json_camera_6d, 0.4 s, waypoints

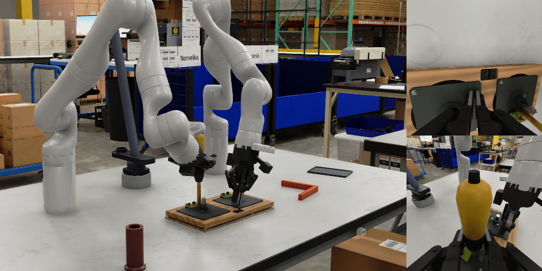R -14 82 1552, 22 31 92, 97 5 -25, 30. L 100 176 1623, -19 98 -1, -68 -14 -72, 4. Camera 1275, 1 -98 -18
{"right": {"position": [-0.014, 0.082, 1.552], "rotation": [0.124, -0.948, 0.292, 0.967, 0.049, -0.250], "gripper": 0.030}, "left": {"position": [0.100, 0.176, 1.623], "rotation": [0.708, 0.127, -0.694, -0.681, -0.138, -0.719], "gripper": 0.004}}

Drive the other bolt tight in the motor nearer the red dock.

{"right": {"position": [-0.016, 0.089, 1.553], "rotation": [0.130, -0.947, 0.295, 0.966, 0.054, -0.252], "gripper": 0.000}, "left": {"position": [0.099, 0.181, 1.625], "rotation": [0.708, 0.130, -0.695, -0.681, -0.136, -0.719], "gripper": 0.007}}
